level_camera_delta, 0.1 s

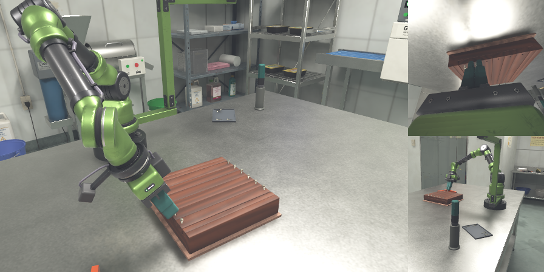R -76 359 458, 37 89 26, -52 -3 86, 6. Camera 432, -1 41 91, 100 2 0

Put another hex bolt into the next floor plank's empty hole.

R500501500500500500494
